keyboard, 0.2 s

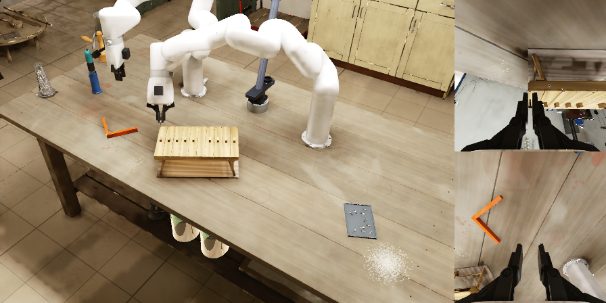R -460 926 1584, 0 100 0, 19 0 98, 24. L -258 975 1339, 0 84 -55, 100 1 0, 6. Camera 1126, 0 65 76, 100 0 0

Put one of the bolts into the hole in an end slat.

L> a1 f5 x6
